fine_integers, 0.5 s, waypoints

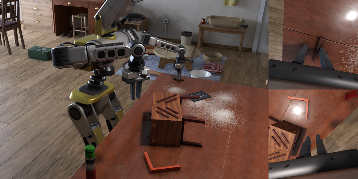R 398 -306 311, 0 0 -100, -46 -89 0, 17. L 207 673 17, 0 0 -100, 20 -98 0, 36. Base. Camera 987 -1352 885, -45 79 -41, 86 50 2
39790,-30613,31063,30487,-7473,-25,1667,20742,67297,1716,31251,3213,-40,3616,0,0,0

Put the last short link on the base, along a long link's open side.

39795,-30619,31073,30506,-7463,-15,1667,20284,69262,2210,31253,3208,-22,3616,1,0,0
